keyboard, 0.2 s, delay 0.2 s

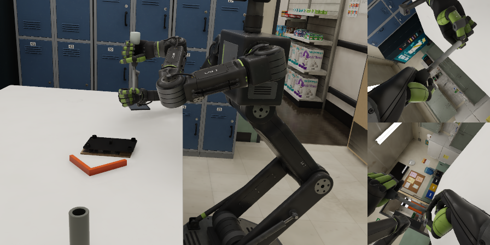R -169 344 1377, 48 -28 -83, -87 0 -50, 0, tips 18 41 106, 19 53 108, 7 44 65, -10 42 58, -22 41 52. L -226 204 1343, -81 6 -58, 56 -17 -81, 0, tips 35 -63 103, 20 -37 69, 6 -36 69, -9 -31 66, -21 -29 64. Base. Camera 507, 2 31 95, 100 -7 0

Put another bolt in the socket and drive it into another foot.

L> w1 index -2 0 -1
